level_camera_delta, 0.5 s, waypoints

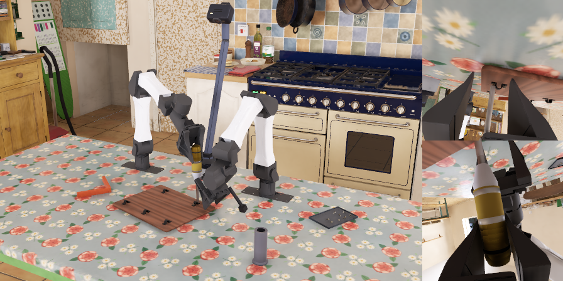R -57 653 1730, 45 51 -74, 86 -2 51, 36. L -5 817 1696, -45 74 50, -72 3 -70, 55. Camera 1600, 0 32 95, 100 1 0

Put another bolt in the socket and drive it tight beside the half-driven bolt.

R500500500500500500490 L500500500500500500501
